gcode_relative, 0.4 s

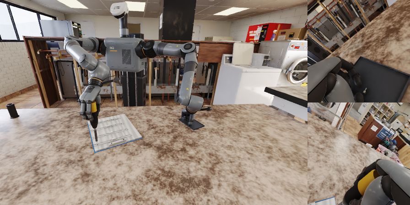R 659 117 934, 4 2 -100, 100 -3 4, 27, tips 17 27 123, 26 71 125, 6 70 124, -14 42 56. L 310 548 770, -3 0 -100, 93 36 -3, 5, tips 17 -31 108, 25 -61 109, 6 -44 75, -13 -40 67. Base. Camera 1150 526 1245, -90 -23 -38, -26 97 2

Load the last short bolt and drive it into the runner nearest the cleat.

T1 G91 G1 X0.0 Y0.0 Z0.0 A0.0 B0.0 C0.0 S11.3
